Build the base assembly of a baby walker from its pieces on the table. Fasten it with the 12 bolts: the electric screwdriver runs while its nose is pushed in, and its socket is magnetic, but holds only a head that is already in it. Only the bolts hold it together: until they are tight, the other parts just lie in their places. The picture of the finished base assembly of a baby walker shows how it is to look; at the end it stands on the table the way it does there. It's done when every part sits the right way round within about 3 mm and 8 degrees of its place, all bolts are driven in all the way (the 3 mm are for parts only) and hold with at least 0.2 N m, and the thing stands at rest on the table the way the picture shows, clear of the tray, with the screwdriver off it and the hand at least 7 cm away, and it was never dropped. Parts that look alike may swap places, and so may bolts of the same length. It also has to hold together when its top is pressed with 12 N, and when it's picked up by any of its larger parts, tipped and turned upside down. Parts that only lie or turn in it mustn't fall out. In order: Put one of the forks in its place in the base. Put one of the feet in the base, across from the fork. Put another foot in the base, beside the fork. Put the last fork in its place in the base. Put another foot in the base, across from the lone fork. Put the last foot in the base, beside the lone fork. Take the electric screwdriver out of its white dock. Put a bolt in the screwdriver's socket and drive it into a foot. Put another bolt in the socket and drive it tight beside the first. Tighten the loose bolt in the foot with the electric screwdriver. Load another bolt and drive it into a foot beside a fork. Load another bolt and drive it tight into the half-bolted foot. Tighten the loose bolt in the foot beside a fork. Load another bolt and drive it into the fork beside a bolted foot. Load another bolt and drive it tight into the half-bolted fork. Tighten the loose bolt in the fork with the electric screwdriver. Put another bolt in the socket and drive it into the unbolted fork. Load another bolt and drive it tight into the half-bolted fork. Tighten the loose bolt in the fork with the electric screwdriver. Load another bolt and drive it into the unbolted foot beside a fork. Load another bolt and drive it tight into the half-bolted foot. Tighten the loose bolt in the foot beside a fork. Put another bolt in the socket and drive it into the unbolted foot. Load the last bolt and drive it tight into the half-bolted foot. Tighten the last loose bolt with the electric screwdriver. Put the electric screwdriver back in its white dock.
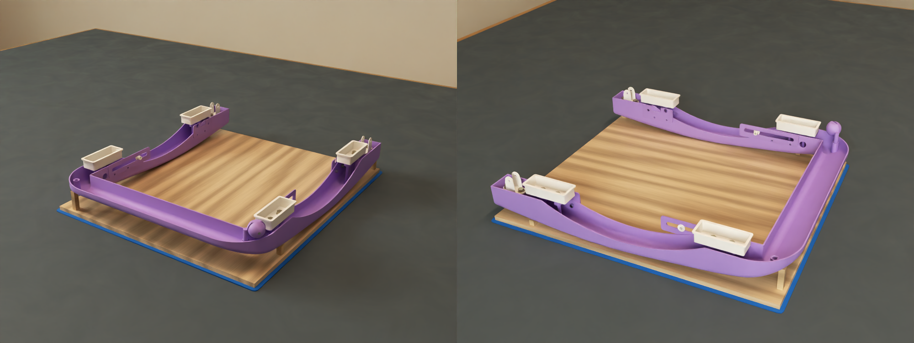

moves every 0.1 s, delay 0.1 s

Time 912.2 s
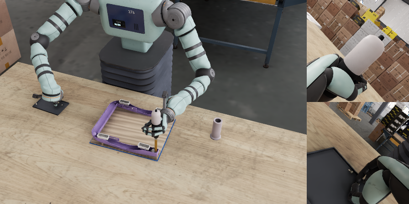C540 R384781584484598511519492598000t515529590i515547592m505536562e367714618 L494735492408497460460497592000t513469602i517464603m504464601e562743593

Rt500503501 L500503501
L500504500500500501500
Rt500498501i499500500 L500503501
Rt500500499i500498498m500500499 Lt507483493
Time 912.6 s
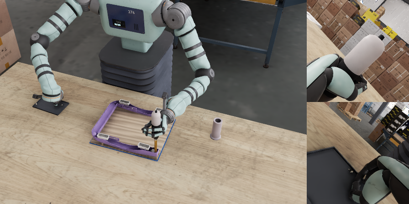C540 R384781584484598512519492598000t515532590i516544591m505536562e367714618 L494737492408497460460497592000t513469602i517463603m504464601e562744594

Rt500501499i500497498m500500497 L500502501
hold
Rt500502500m500500497
Rm500500497 L500502501
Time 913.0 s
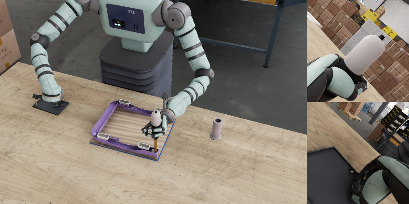C540 R384781584484598512519491598000t515532589i516543591m505536560e367714618 L494737492408498460460497592000t513469602i517463603m504464601e561744594

hold
R500500501m500500497
R500499501
R501498501m500501498
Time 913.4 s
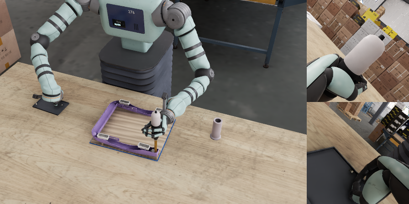C540 R384781584484598512519491598000t515532589i516543591m505536557e367714618 L494737492408498460460497592000t513469602i517463603m504464601e561744594

R501497501 Lt506483493
R500495501
R500494501t500503499
R500495501
